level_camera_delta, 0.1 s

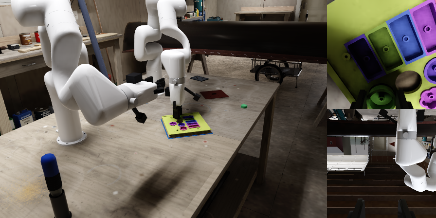R -41 257 820, 53 0 85, -85 0 53, 39. L 48 505 1141, 0 100 0, -29 0 -96, 34. Camera 555, -2 39 92, 100 4 0

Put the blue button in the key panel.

R500500500 L500502500500500500490
